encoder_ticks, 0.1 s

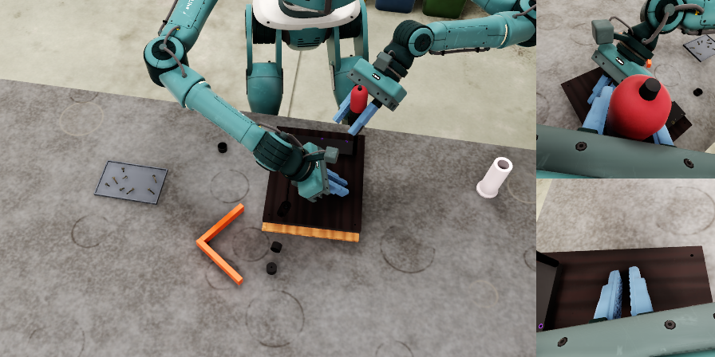R joints 79 30 -89 75 -60 52 -58, 551 -17 826, 3 72 -69, 100 -3 1, 11. L joints 83 39 -77 118 -118 52 28, 480 -9 959, 49 -64 -59, -82 -56 -7, 33. Torso joints 282. Base. Camera 1154 -239 1830, -54 6 -84, 10 100 0
2951,2387,1033,2901,1362,2640,1389,11,2988,2492,1173,3393,711,2634,2362,33,282,0,0,2048

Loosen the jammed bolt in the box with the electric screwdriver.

2939,2374,1016,2882,1349,2643,1385,11,2991,2484,1169,3381,711,2639,2354,10,280,0,0,2048
